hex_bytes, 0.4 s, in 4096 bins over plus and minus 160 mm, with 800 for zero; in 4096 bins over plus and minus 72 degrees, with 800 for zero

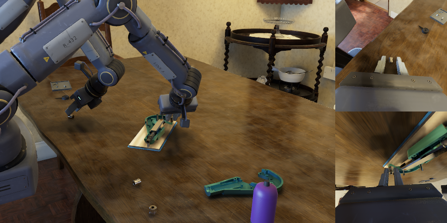R 17 476 1145, -18 73 66, -96 0 -27, 14. L -314 474 1198, -65 68 33, 45 1 89, 31. Base. Camera 511, 0 37 93, 100 -1 0

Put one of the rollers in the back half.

8018008008057FB7FFBC1800800800800800800B8F800800800
